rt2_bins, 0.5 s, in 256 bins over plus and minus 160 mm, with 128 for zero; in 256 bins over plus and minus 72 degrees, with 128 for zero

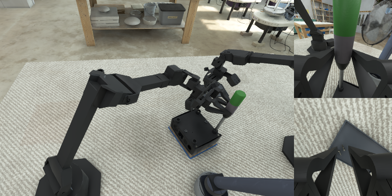R 470 -177 42, 7 4 -100, 57 -82 1, 22. L 185 -81 208, -76 -64 -13, -65 76 1, 31. Camera -121 261 625, 67 -13 -73, -14 -99 5

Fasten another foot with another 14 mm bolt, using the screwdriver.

0 128 128 128 128 128 128 170 128 128 129 128 128 128 150
